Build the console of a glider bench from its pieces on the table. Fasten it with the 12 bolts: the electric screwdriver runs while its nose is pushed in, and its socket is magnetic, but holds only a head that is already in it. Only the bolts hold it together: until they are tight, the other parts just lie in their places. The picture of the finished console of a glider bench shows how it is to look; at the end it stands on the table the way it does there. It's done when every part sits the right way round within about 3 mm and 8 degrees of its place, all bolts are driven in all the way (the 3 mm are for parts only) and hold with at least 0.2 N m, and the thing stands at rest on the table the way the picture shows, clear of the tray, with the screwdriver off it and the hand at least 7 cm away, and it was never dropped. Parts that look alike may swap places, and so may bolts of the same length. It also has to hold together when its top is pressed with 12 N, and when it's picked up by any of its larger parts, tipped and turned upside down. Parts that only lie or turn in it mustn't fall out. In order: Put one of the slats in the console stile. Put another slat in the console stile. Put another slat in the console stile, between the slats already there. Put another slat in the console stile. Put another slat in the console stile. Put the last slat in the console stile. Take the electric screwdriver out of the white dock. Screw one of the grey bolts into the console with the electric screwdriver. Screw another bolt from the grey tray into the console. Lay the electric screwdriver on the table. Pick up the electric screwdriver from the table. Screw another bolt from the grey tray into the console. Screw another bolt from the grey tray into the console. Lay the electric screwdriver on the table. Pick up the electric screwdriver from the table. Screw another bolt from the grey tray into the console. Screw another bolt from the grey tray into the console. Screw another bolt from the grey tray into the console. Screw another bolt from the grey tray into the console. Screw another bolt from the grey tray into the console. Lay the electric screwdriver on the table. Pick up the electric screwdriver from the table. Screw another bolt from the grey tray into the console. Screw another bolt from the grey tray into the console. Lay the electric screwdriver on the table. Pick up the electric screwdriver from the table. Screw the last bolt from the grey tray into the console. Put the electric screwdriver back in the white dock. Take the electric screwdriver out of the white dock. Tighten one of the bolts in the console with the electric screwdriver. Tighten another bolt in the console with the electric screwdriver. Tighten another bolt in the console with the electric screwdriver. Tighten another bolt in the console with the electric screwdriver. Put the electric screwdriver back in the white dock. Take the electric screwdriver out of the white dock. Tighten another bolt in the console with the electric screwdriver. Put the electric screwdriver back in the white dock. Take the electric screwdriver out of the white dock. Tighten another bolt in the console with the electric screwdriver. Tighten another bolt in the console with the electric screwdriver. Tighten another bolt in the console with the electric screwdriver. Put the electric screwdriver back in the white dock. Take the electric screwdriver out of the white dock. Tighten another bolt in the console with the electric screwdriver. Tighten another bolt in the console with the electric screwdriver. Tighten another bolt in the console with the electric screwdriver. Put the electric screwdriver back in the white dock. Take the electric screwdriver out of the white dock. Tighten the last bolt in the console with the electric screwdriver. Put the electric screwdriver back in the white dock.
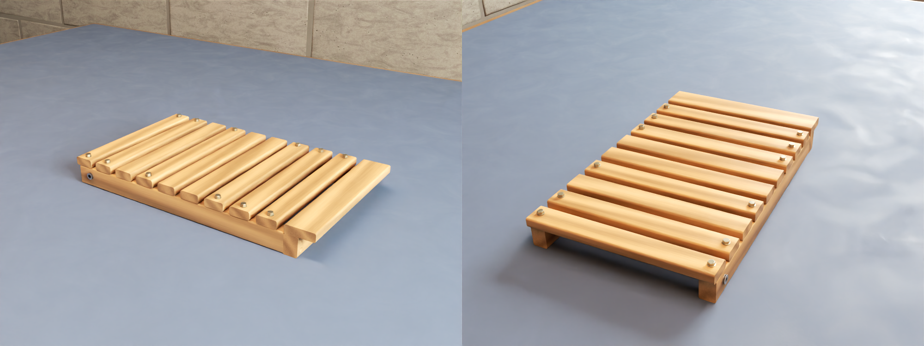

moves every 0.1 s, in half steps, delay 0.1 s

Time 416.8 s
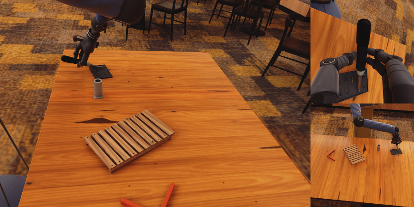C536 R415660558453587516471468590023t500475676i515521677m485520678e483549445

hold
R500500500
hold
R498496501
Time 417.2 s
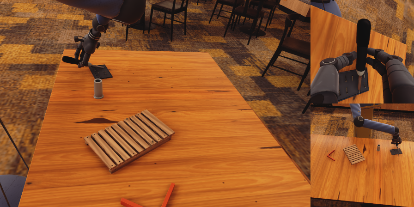C536 R416661558453587516471468590023t500475676i515521677m485521678e483549445

Ri500485494
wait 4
R500496500
hold
hold
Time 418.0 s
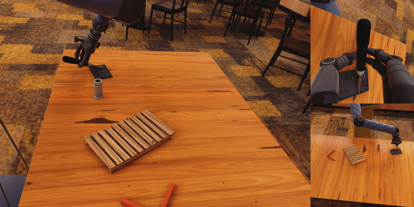C536 R416660558453587516470468590023t500475676i515521677m485521678e483549445

hold
hold
hold
hold
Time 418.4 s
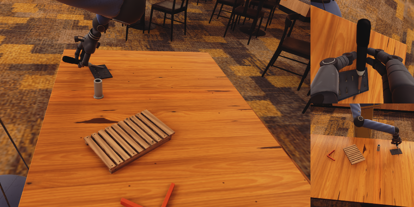C536 R416660558453587516470468590023t500475676i515521677m485521678e483549445

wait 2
R493496499
R487494495
R476492490505502502500
R472490486511504506500
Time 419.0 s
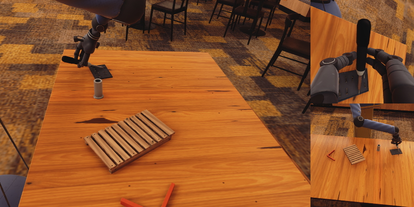C536 R414660557453587516471467590023t500475676i515521677m485520678e484550443

R474490485512506508500
R485490489511506506500
R490492498
hold
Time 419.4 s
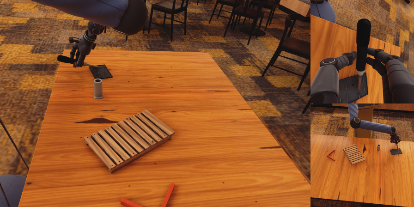C536 R410659555450583525476459588023t500475676i515521677m485520678e485555435

R497496503
Rm500483494
hold
hold
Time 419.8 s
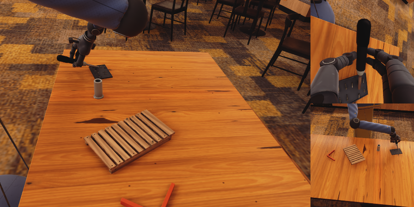C536 R410658555450583525476459588023t500475676i515521677m485521678e485555434

hold
hold
hold
hold
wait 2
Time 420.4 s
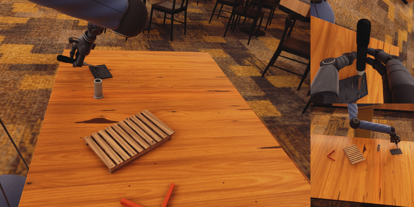C536 R410658555450583525476458588023t500475676i515521677m485521678e485555434

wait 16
Ri500485495
hold
hold
hold
Rt500522491
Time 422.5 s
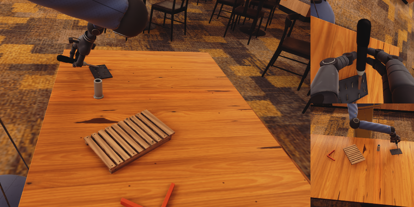C536 R410658555450583525476458588023t500476676i515521678m485521678e485555434

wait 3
Rm500482493
hold
R503496503
R512494508
R520496511e502492506
R520502511
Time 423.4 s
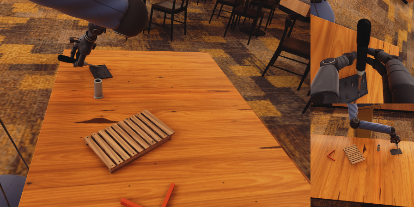C536 R412658556450583525476458588023t500476676i515521678m485521678e486554435

R514506507
hold
R500498500
R498496501
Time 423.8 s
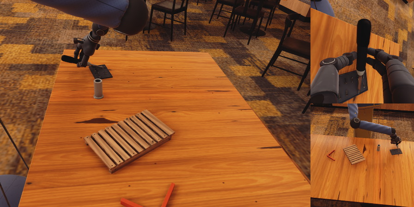C536 R415659557450583525476458588023t500476676i515521678m485521678e486554436

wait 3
R500498500
R503498501
R503500503
R501502502
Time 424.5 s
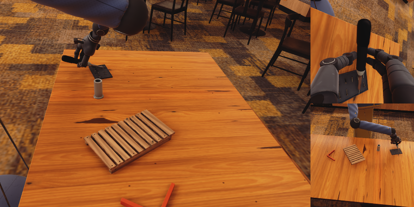C536 R415660557450583525476458588023t500476676i515521678m485521678e485554436

R499500503
R501498502
Ri500484494
hold
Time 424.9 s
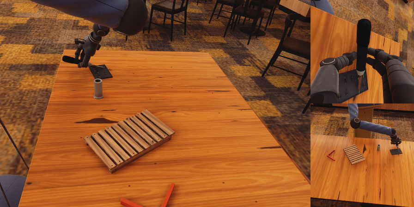C536 R416660558450583525476458588023t500476676i515521678m485521678e485554436

hold
hold
hold
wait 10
R496496500
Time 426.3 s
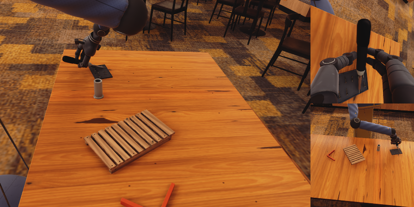C536 R416660558450583525476458588023t500476676i515521678m485521678e485554436

R490494498501500502500
R481492491505502502500
R472490486510504504500e507516465
R472490486511506506500
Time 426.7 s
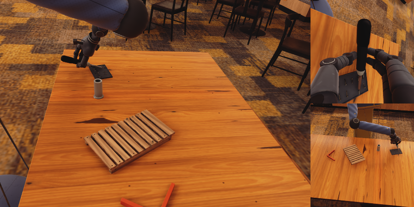C536 R413659556449581529478455586023t500476676i515521678m485521678e486556432

R480490489511506506500
R487492495509504505500
hold
hold
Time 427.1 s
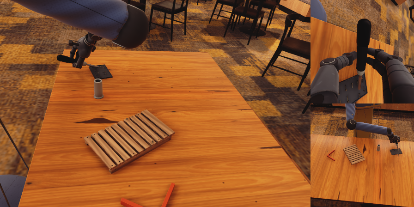C536 R410658555448577536482449584023t500476676i515521678m485521678e487560426

R497498499
hold
hold
hold
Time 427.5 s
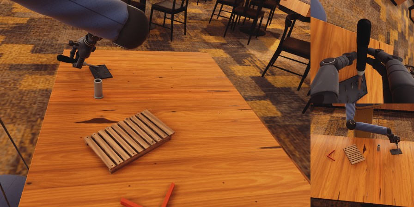C536 R410658555447577536482449584023t500476676i515521678m485521678e487560425

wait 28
R499496503
R507494510500504500500m500483494
R515496515500506500500
R519502514
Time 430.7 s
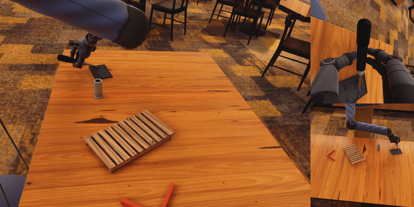C536 R411658556448577537484449584023t500476676i515521678m485521678e487560425

R515506511
R509504505
hold
hold
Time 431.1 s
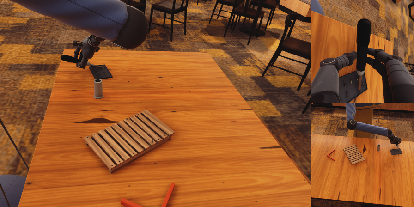C536 R414660558448577537484449585023t500476676i515521678m485521678e486560426

R498496501
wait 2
R500496500
R503496501
R503496503
